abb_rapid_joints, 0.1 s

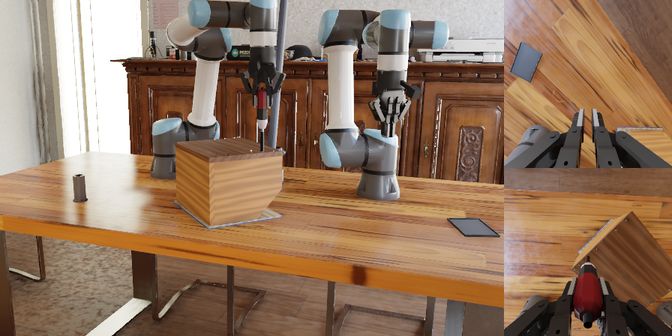R joints 42 23 60 84 91 40, 460 120 360, 1 0 -100, 5 -100 0, 30. L joints -26 -12 107 96 90 22, 482 480 301, 0 0 -100, 75 -67 0, 10. Camera 1868 602 491, -92 -33 -22, -34 94 0
T_ROB_R: MoveAbsJ [42.2,23.3,60.1,84.2,90.5,39.5], vmax, fine, tool0;
T_ROB_R: g_MoveTo 29.7;
T_ROB_L: MoveAbsJ [-26.3,-11.5,107.2,95.6,90.1,21.9], vmax, fine, tool0;
T_ROB_L: g_MoveTo 10.3;

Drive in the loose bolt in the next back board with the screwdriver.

T_ROB_R: MoveAbsJ [42.2,23.4,60.7,84.6,90.5,39.5], vmax, fine, tool0;
T_ROB_R: g_MoveTo 1.2;
